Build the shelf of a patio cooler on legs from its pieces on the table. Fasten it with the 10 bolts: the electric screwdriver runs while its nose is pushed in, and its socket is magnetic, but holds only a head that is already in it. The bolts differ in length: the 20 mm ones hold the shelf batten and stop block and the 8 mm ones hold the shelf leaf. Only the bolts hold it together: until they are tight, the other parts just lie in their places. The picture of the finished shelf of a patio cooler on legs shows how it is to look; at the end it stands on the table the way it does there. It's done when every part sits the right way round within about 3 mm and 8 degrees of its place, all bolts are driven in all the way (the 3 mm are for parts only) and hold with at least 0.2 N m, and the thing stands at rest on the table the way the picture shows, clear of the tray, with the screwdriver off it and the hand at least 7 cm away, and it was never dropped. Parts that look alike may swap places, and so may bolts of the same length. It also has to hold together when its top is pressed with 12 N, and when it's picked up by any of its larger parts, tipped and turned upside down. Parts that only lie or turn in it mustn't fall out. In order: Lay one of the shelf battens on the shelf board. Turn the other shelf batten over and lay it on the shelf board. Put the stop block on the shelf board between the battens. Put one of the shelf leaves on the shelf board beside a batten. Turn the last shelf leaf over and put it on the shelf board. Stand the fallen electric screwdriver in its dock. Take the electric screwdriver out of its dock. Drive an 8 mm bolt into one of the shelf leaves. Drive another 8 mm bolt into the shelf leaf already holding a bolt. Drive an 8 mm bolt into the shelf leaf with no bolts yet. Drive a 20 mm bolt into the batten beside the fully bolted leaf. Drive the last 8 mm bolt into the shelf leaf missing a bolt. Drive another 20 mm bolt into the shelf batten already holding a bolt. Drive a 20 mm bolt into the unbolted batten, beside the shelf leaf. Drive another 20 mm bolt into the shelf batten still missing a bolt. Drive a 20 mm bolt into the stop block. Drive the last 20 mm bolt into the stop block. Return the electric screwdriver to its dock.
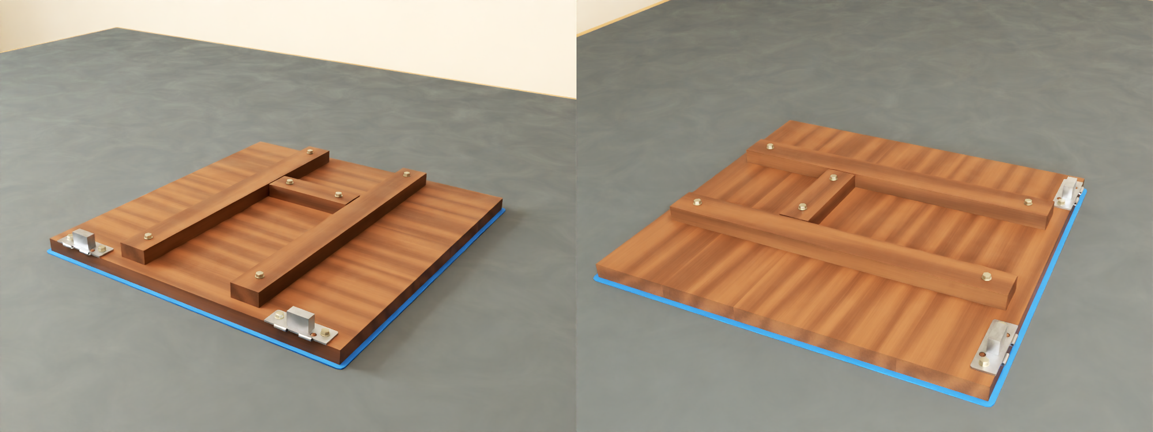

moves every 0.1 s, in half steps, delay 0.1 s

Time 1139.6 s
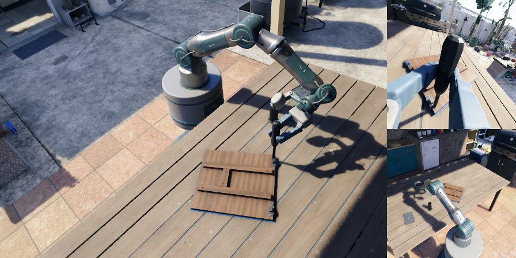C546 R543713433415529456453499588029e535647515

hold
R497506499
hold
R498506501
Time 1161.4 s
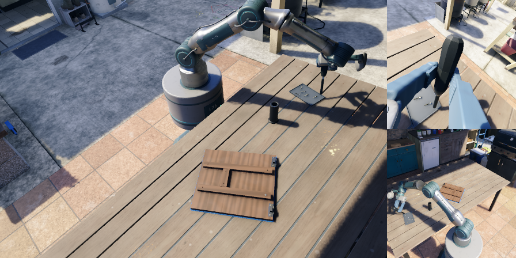C546 R630715537517567572597500478029e540638533

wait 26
R496498499
R491502499
R487504498
R487502498
R489502499
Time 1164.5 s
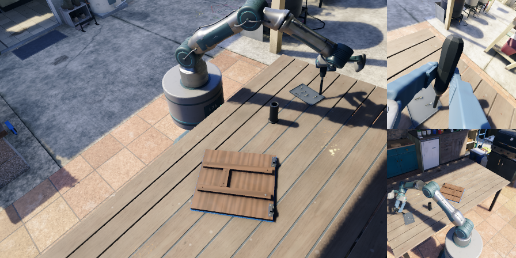C546 R629716537517567572597500478029e539637533

R489504499
R492506501
R494506500
R496506499
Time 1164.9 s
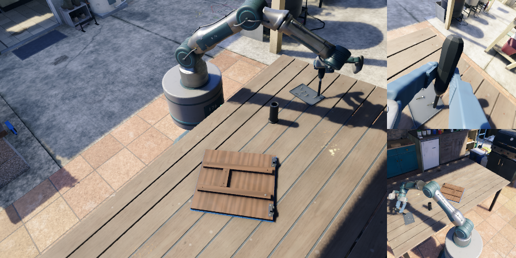C546 R627718537517567572597500477029e539637532

R496504499
R496502499
R498502501
R497502499
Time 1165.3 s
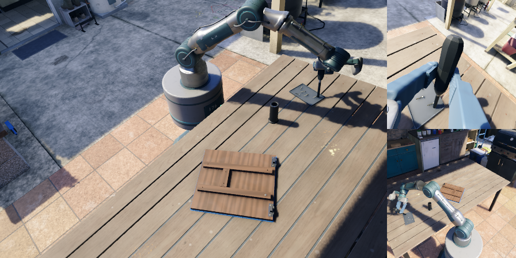C546 R627720537517567572597500478029e539637532

R497496499
hold
hold
R496496501
hold
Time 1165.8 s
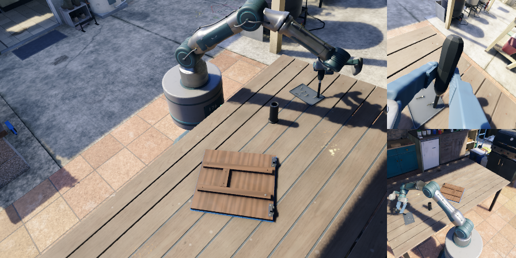C546 R627720536517567572597500478029e539638532

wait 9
R497494503500500500500
R495494510
R494494513
R494494513
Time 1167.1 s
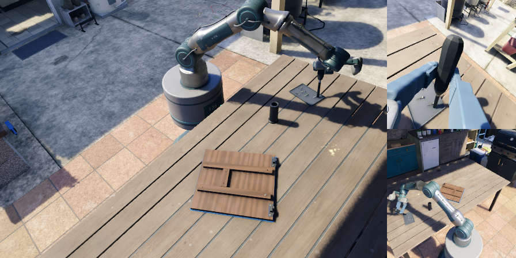C546 R627720537516567572597500478029e539637533

R494494513
R492494513
R491494511
R489496512
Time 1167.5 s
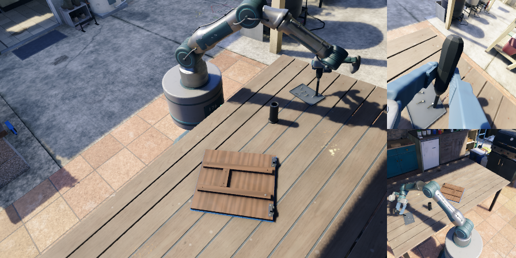C546 R626720540517567572597500478029e538635534

R489496510
R489494510
R488494508
R487496506
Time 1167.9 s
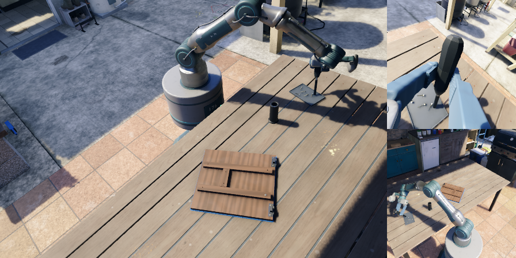C546 R624720542517567572597500477029e537633535

R491496503
R492496503
R492496503
R492496503
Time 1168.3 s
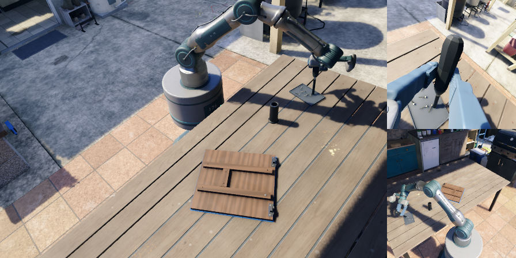C546 R623720544517567572597500478029e537632536

R492494503
R492494503
R494490502
R498484501
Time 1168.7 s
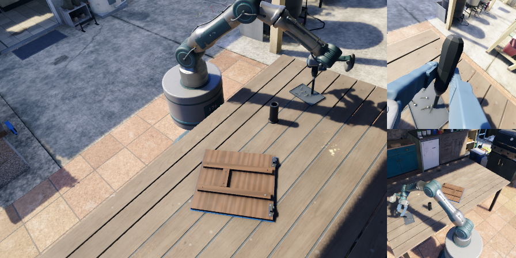C546 R622720544517567572597500478029e536631536

R501482508496500501500
R498486520491500503500
R500498536482500504500
R498510545478500503500
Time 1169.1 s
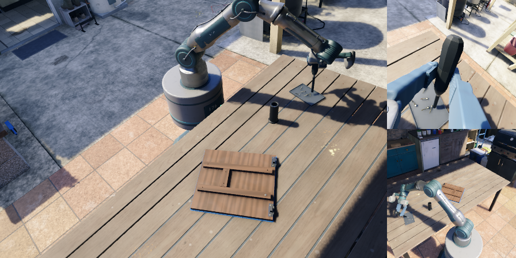C546 R622718546516570570597500477029e535629539

R500514542479500505500
R498510532484500503500
R498506518490500501500
R496500508
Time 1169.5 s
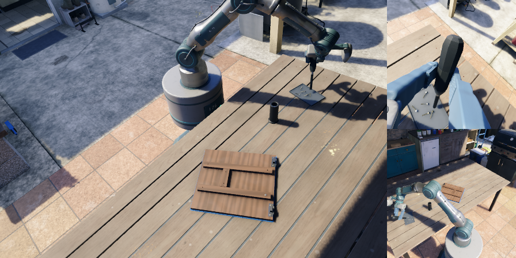C546 R622721554514579559597500477029e534625546

hold
hold
hold
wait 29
R498498501498500501500
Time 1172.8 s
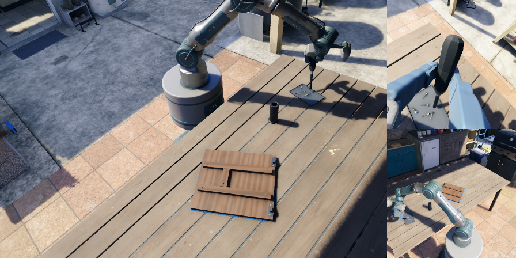C546 R622721555514580558597500477029e534624547

R497504505492500503500
R499510511485502505500
R503518516477502506500
R504524518471502508500
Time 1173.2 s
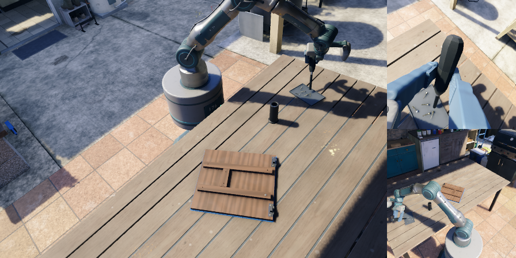C546 R623724557512585552597501477029e534624549

R505530520467502507500
R504534518465502508500
R503534516465500508500
R505534513465500510500
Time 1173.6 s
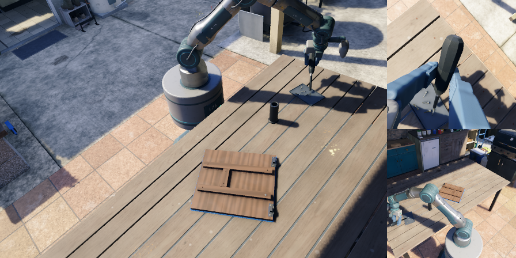C546 R624731561507595530597501476029e536624557

R503530509470502506500
R500524506476502504500
R496518501484502503500
R496514499491500503500
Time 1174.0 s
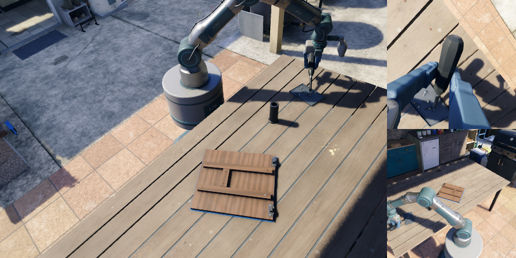C546 R625738563503599511597500475029e540626564

R497506499
R497498499
hold
hold
R498496501
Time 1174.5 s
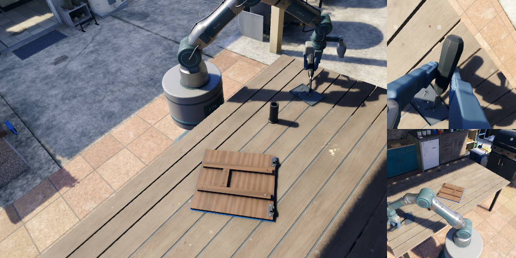C546 R625740562502600508597500475029e541627565

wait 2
R497498499
R497500499
R498500501
R498500501
R497502499
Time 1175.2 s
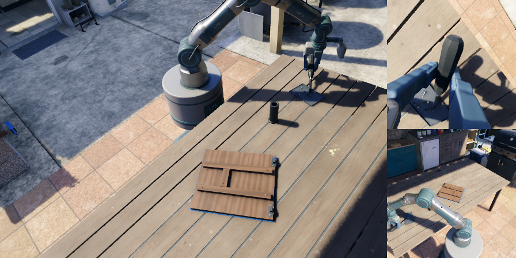C546 R625741562502600508597500475029e542628565

R498494501
hold
hold
hold
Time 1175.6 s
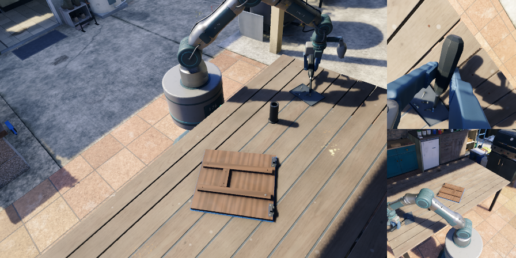C546 R625741562502600508597500475029e542628565

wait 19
R496496499
R494496496
R493496492
R494496487
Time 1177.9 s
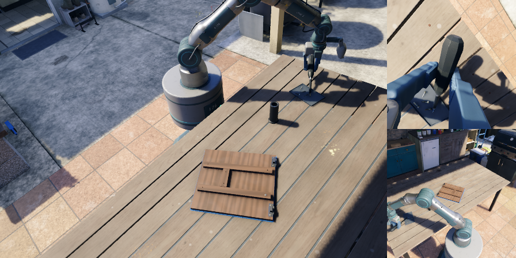C546 R625741562502600508597500475029e541628565

R493496485
R493496485
R494496487
R495496487
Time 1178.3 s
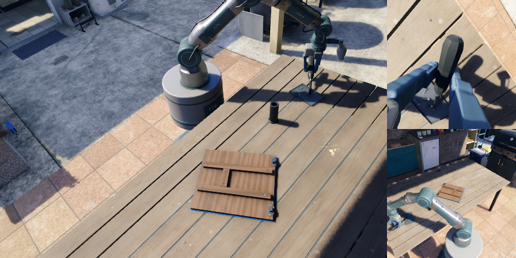C546 R624741559502600508597500475029e541627564

R495496487
R493496485
R493496485
R494496487
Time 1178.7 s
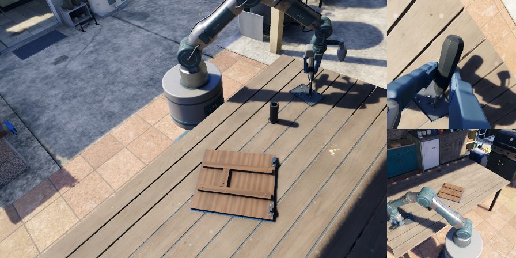C546 R623741556502600508597500475029e541627563

R494496489
hold
hold
hold
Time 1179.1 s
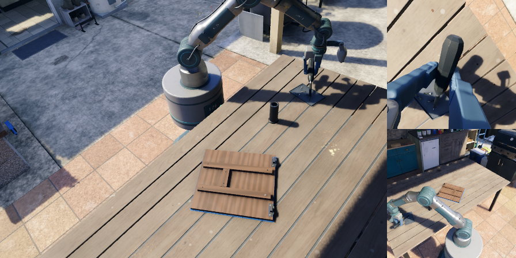C546 R622741554502600508597500475029e540627561

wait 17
R497496499
R496496493
R492496488
R491496486
R493496485
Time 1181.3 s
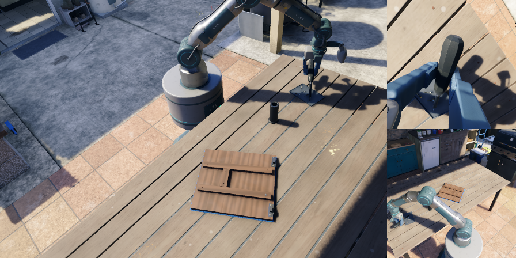C546 R622741553502600508597500475029e540627561

R493496485
R492496484
R492496484
R493496485
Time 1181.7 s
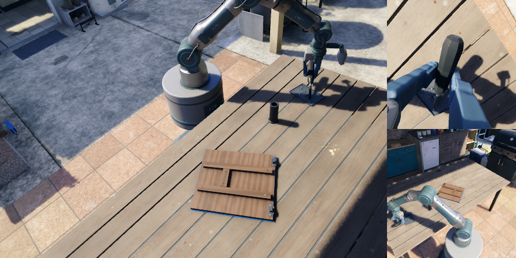C546 R621741549502600508597500475029e539626559

R495496487
R498496488
R502496489
R505496490
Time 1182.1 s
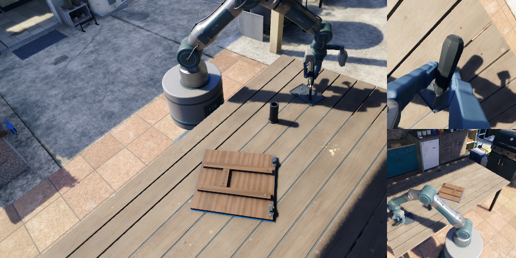C546 R621741546501600508597501475029e539627558

R503496490
R499496492
hold
R497498497500500500500
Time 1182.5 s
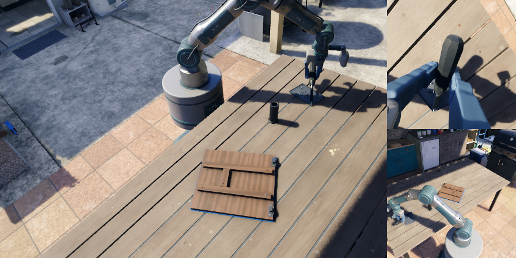C546 R622741545502600508597500475029e540627557

hold
hold
hold
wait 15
R495498497503496509500
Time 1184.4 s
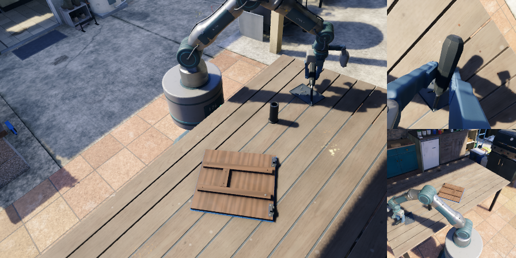C546 R622741545501600508597501475029e540628557

R494500500506490523500
R492502501507486532500
R489502499507486532500
R491500499508486529500
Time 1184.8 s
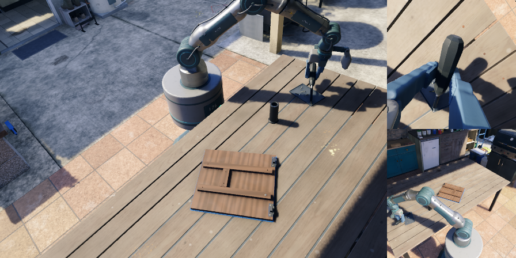C546 R621741545487599511597515480029e545634556

R491500499508486531500
R491500499508484531500
R492500501507484532500
R492498501508484531500
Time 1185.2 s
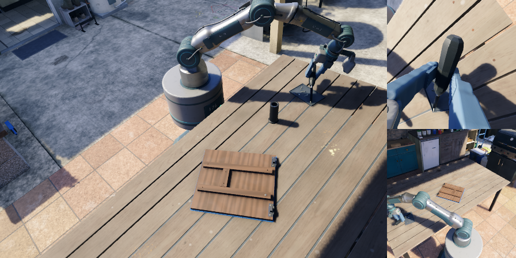C546 R620742546465592515592537490029e555648554

R489498499508486531500
R489498499505490521500
hold
hold
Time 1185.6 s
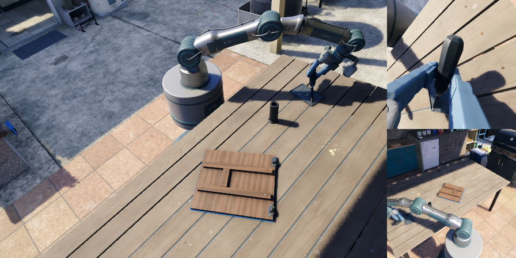C546 R619742546446583516584554501029e562666554

hold
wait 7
R495496497
hold
hold
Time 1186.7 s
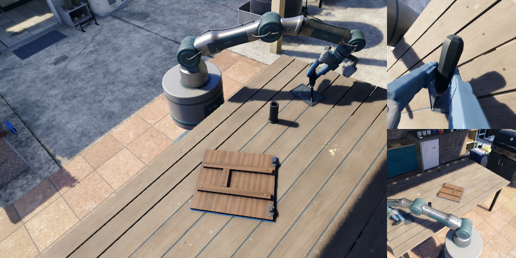C546 R619742546446583515584555502029e562667554

hold
R497498497499502496500
R499498496495508485500
R501496496492512471500
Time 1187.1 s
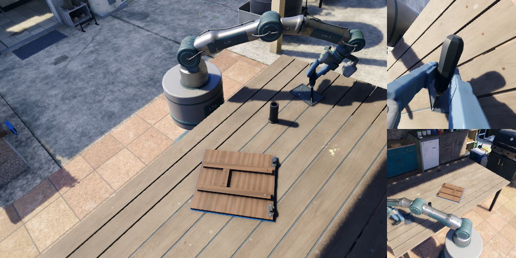C546 R619742546448584516585553500029e562666554

R501494496490514465500
R503494495490514465500
R504496494490514465500
R504494494490514465500
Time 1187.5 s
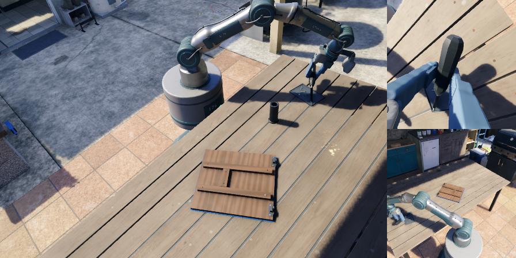C546 R620742546471594515594531488029e553646554

R503492495490514465500
R503492495490514465500
R503492495490514465500
R503492495488514466500
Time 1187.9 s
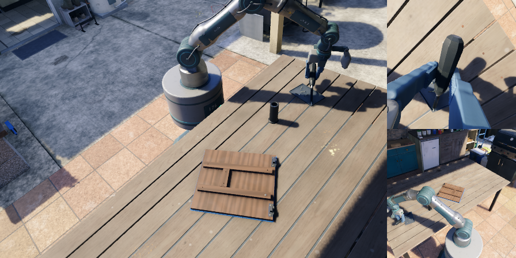C546 R621741545497599510597506477029e543631556

R503492495488514466500
R501490496490514465500
R500490494490514465500
R500490494490514465500
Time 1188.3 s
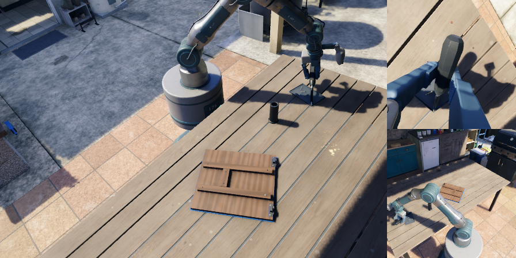C546 R622740544522598502592480467029e534621558

R500490494490514465500
R499490496492512469500
R497492497494508483500
hold
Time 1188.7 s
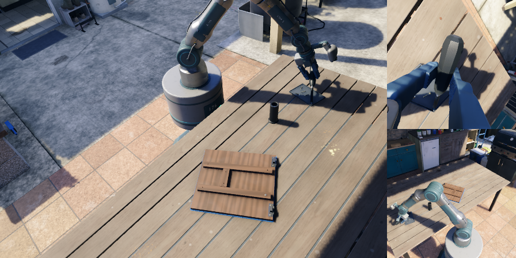C546 R623739544543590493582458461029e527615561

R497496499500500500500
hold
hold
hold
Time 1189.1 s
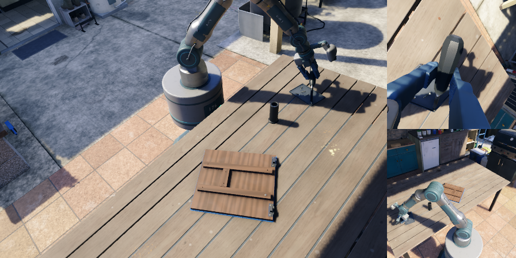C546 R623739544543590493581458460029e527615561

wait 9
R495498497500496506500
R493502498505492520500
R493504498507488532500
R494504500508484535500
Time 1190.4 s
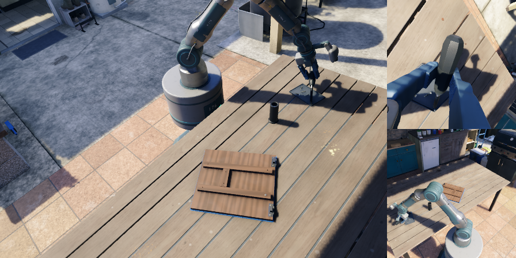C546 R622739544535594497586466462029e528616560

R496502499509484533500
R494500500509484533500
R494500500507482533500
R494502500507482533500
